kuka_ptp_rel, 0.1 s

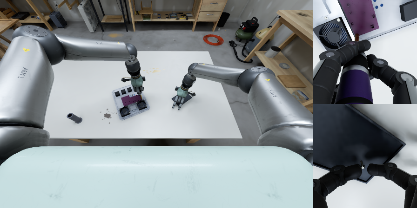R joints 74 27 -107 66 -58 5 -34, 583 -178 15, -4 15 -99, -96 26 8, 6, tips 0 -13 128, 23 84 143, 0 11 130, -23 88 141. L joints 96 20 -120 83 -60 6 -26, 595 120 136, 7 -2 -100, 100 0 7, 24, tips 0 9 144, 23 -1 147, 0 -33 146, -23 10 140. Torso joints 797. Base. Head 0 60. Camera 124 0 746, 49 0 -87, 0 -100 0

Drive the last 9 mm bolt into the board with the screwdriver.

R: PTP_REL {A1 -0.15, A2 0.69, A3 1.60, A4 0.86, A5 -1.07, A6 -0.84, A7 4.71}
R: GRIP(7.5)
R: SET_index({index_x 0.0, index_y 5.6, index_z -3.6})
R: SET_ring({ring_x 0.0, ring_y 5.4, ring_z -4.1})
L: GRIP(9.2)
